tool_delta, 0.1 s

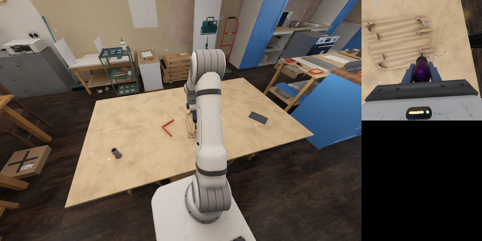R 102 637 619, 19 97 -12, -2 -12 -99, 35. Base. Head -19 48. Camera 824, 0 74 67, 100 0 0

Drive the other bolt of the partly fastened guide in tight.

R519512499509488500465 B500500500 E501500
